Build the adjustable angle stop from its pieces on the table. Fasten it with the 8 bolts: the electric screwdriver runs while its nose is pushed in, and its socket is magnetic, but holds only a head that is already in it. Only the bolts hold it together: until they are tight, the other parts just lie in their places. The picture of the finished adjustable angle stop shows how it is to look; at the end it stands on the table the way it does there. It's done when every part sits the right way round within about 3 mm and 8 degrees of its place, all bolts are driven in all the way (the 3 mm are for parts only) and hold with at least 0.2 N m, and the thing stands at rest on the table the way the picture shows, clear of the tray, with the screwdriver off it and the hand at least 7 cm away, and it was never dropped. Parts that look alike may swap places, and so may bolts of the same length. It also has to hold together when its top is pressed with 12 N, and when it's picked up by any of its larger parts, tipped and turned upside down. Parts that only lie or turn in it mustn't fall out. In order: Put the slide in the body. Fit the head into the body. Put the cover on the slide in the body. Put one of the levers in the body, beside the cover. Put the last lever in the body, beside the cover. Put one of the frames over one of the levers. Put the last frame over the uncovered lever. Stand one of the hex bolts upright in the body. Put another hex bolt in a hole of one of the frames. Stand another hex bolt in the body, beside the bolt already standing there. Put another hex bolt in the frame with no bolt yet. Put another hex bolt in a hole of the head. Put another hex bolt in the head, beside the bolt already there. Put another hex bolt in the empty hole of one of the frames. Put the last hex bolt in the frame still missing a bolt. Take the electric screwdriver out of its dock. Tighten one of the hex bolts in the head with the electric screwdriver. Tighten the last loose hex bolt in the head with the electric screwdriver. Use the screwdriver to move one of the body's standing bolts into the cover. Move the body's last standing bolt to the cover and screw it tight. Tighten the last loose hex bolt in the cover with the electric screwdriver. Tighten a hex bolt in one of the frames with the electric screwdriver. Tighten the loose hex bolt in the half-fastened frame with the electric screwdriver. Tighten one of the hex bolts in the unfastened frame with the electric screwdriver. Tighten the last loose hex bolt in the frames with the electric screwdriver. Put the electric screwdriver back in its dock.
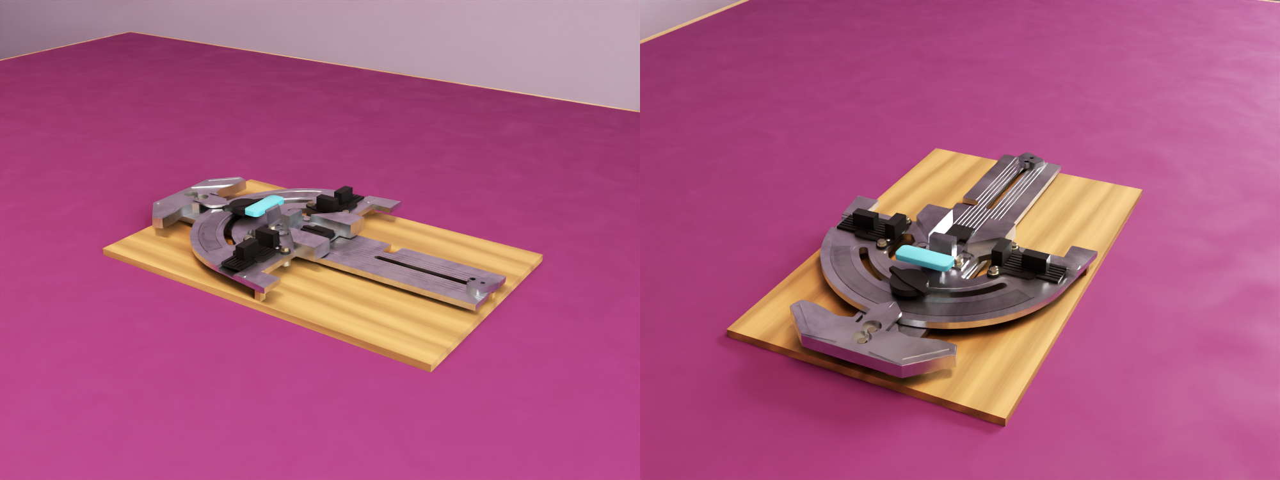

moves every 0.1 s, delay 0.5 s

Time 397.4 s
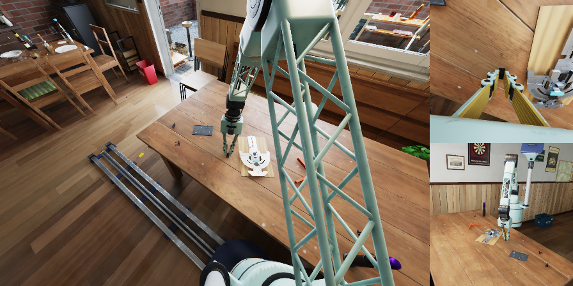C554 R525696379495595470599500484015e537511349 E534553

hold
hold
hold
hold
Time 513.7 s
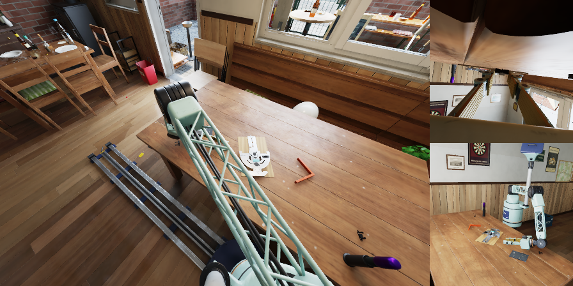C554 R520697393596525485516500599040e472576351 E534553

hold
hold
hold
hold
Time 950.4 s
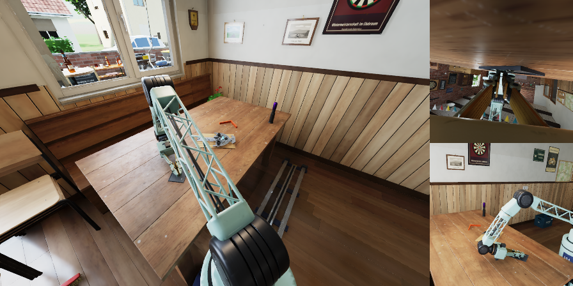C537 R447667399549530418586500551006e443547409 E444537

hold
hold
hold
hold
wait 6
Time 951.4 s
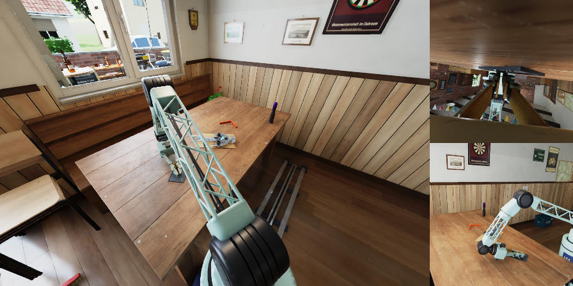C537 R447667399549529418586500551006e443548409 E444537

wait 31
R500500500
R500495500
R501488501501500500500
R506481510508503499500
R511478522515508498500
R518482534521512498500
R522490541524515497500
R524494543524516496500
R525496543523517495500
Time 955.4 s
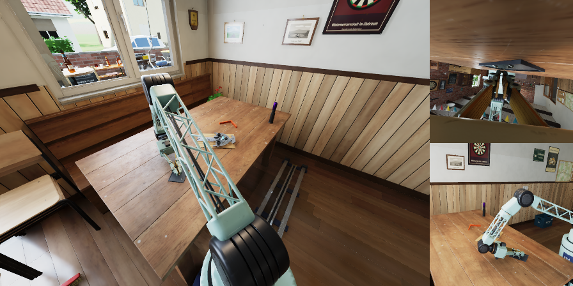C537 R448663401548533419587497550006e445542408 E444537

R524497542522517495500
R524496542521517496500
R523497543521517496500
R524498544521518495500
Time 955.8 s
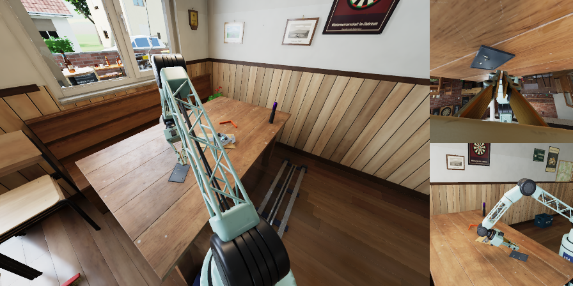C537 R458657420532559426595478522006e463524408 E444537

R524499544520518495500
R524498543519518496500
R525498543519519496500
R527497542519519496500
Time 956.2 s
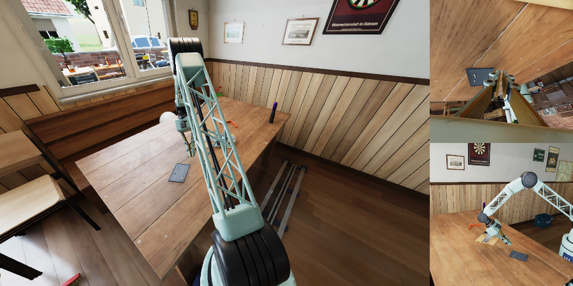C537 R467656436519575437595469492006e479513407 E444537

R526497543518519497500
R524496545518519497500
R523497546517519497500
R524496545517520498500
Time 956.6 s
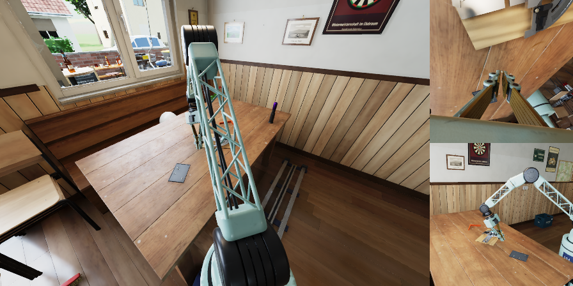C537 R480655458508590457583470453006e492505405 E444537

R524497545517520498500
R523498544516519499500
R520501538514517499500
R518503531512514500500
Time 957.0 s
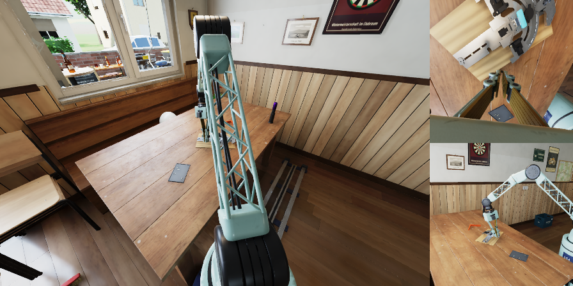C537 R489654475502597474567479428006e503501404 E444537

R512507523510511500500
R509511515507508500500
R505512508504505499500
R502512503
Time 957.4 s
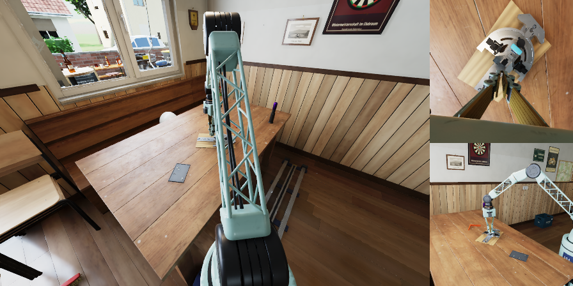C537 R499653493499600494542495410006e510499403 E444537

R499508500
hold
hold
hold
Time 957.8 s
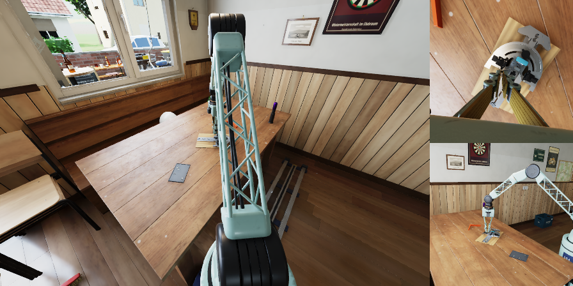C537 R504657500499600502530503405006e513500405 E444537

hold
hold
hold
hold
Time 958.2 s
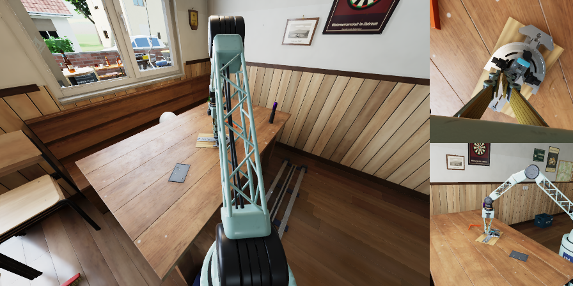C537 R504659501499600503530503405006e512501405 E444537

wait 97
R500501500
R501503500501500501500
R501503500
hold
hold
hold
hold
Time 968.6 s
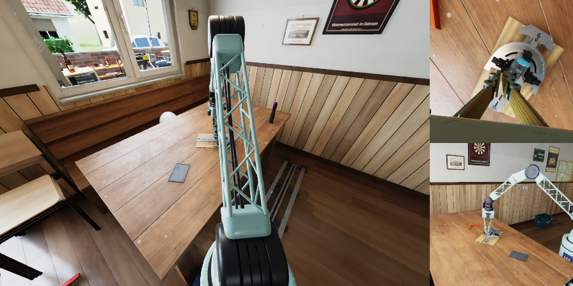C537 R504659500499600504530504405006e513501405 E444537

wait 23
R500501500
R500502500
R500503500
hold
R500501500
hold
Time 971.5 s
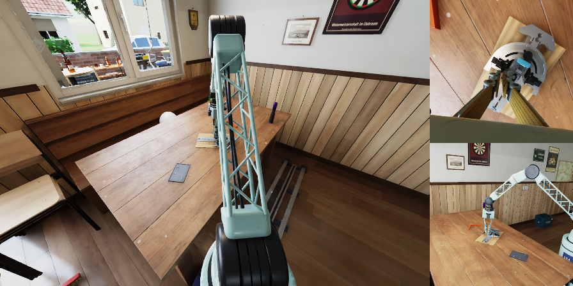C537 R504660501498600504530505405006e513501405 E444537

hold
hold
hold
hold
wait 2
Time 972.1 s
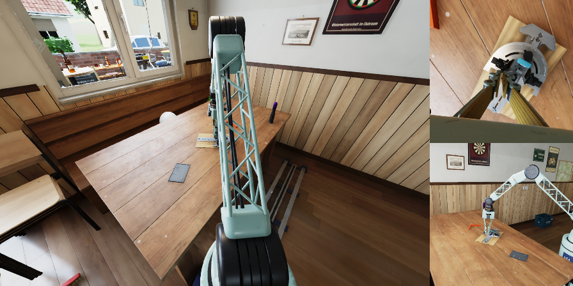C537 R504660501498600504530505405006e513501405 E444537

hold
R500500500500500500504
hold
hold
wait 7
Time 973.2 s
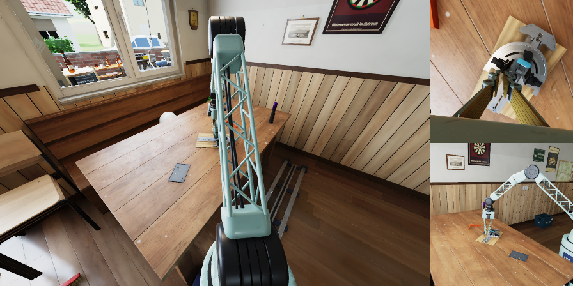C537 R504660501498600504530505405010e513501405 E444537

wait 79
R500496500
R500490499500500500540
R495486489497497502540
R488486476494494503540
R482491465491492504534
R478497459488490505500
R478501455487490506500
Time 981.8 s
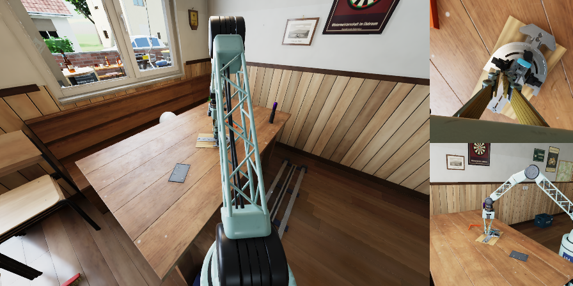C537 R504659500498600504530505405010e513500404 E444537

R479501453486490507500
R479501452486490508500
R478503454485490509500
R478505454485490509500
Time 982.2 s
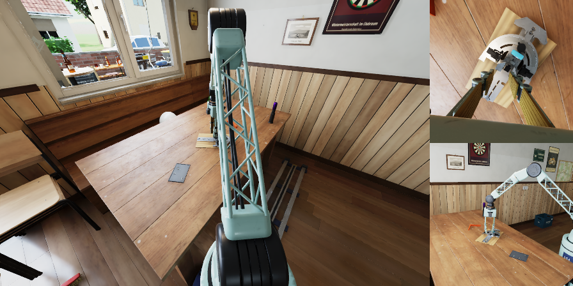C537 R497654487494600493541496409060e511496401 E444537

R479506453484490510500
R480505452484490511500
R480504452484491512500
R479504453484492512500
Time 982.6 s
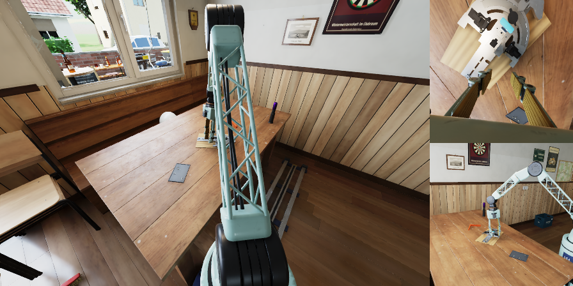C537 R488655466486596474555486418059e510496400 E444537

R479504455484492513500
R479504456484492514500
R479503457483493514500
R478504456483494514500
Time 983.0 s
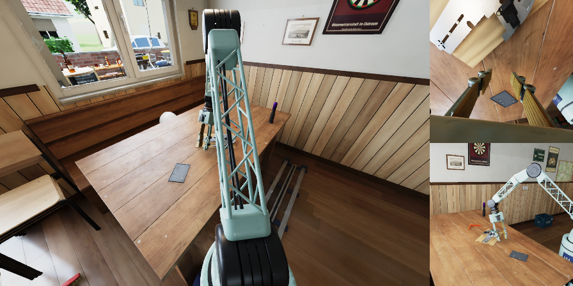C537 R479657446479586454569479431059e507499403 E444537

R478505454482494515500
R479505454482495516500
R481505457483496515500
R484504463485497513500
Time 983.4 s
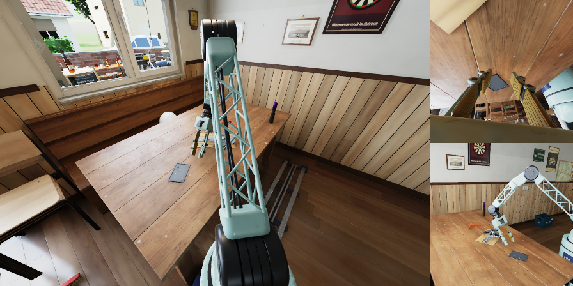C537 R470658427472570434580480444059e505507409 E444537

R487506470487498510500
R491506478490499507500
R493505485493500504500
R496502492496500502500
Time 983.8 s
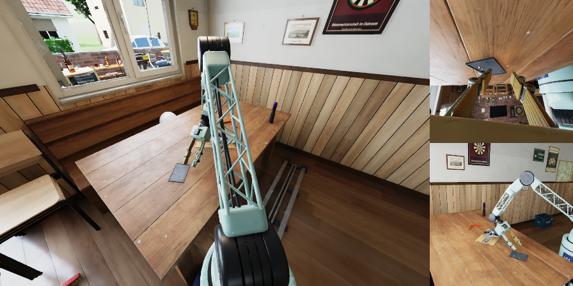C537 R462660409466549420587485454059e500519417 E444537

hold
R500500500
hold
hold
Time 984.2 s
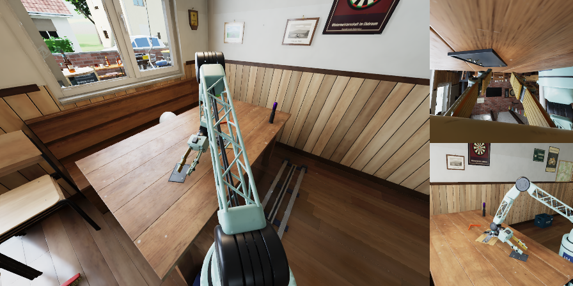C537 R457662398464532412591489459059e497529422 E444537

hold
hold
hold
hold
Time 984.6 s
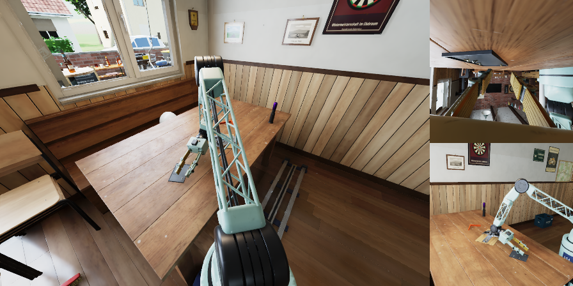C537 R456662396464529412591489459059e496531422 E444537

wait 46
R500501500500500500460
R498503498500499500460
R497505497500499500460
R498504498500500500460
R499502499500500500469
R498503498
R497505497500499500500
hold
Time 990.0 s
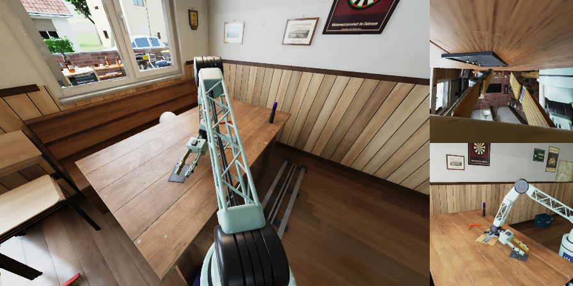C537 R456664396464529411591489460041e496531422 E444537

hold
R500500500
hold
hold
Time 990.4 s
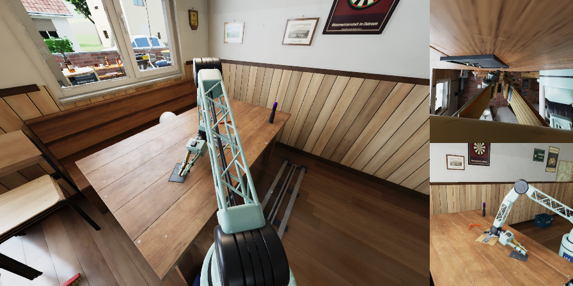C537 R455665395465529411591489461010e494533423 E444537

hold
hold
hold
hold
hold
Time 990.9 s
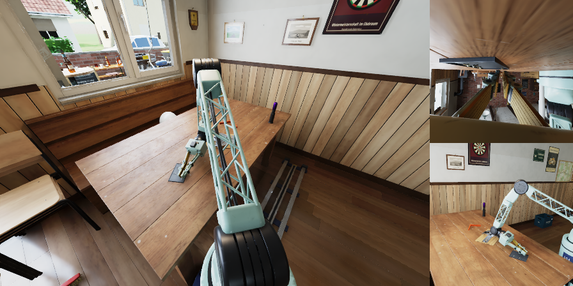C537 R455665395465529411591489461010e494533423 E444537

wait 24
R500502500
R500504500
R500504500
R500504500
R500504500
R500503500
hold
R500502500
hold
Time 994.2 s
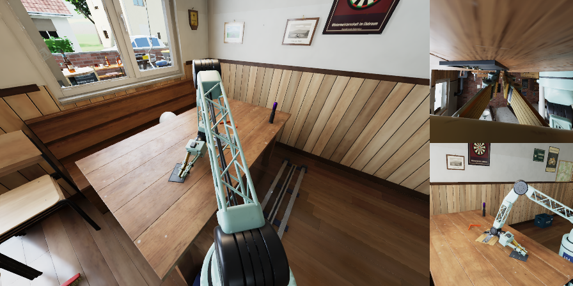C537 R455667395465529411591489461010e494534424 E444537

hold
hold
hold
hold
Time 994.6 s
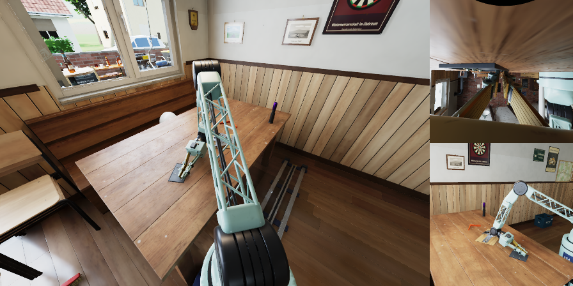C537 R455667395465528411591489461010e494535424 E444537

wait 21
R500502500501500500495
R500501500501500500495
R500501500501500500495
hold
hold
hold
hold
hold
hold
